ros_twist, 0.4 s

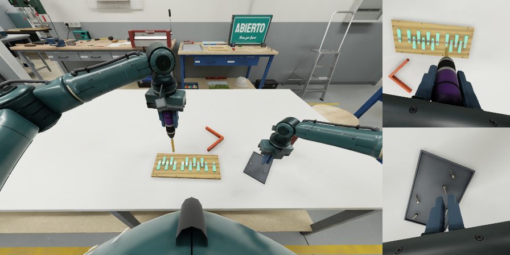R 463 -344 43, 0 0 -100, -6 -100 0, 7. L 466 76 266, 2 0 -100, 17 99 1, 32. Base. Head 0 42. Camera 113 0 565, 74 0 -67, 0 -100 0

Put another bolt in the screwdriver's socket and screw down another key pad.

right_twist: {linear: {x: 0.000, y: 0.000, z: -0.017}, angular: {x: 0.00, y: 0.00, z: -0.02}}
right_gripper: {position: 0.009}
left_twist: {linear: {x: 0.000, y: 0.000, z: 0.000}, angular: {x: 0.00, y: 0.00, z: 0.00}}
left_gripper: {position: 0.000}
cmd_vel: {linear: {x: 0.000, y: 0.000}, angular: {z: 0.000}}
head: {pan: 0.00, tilt: 0.00}
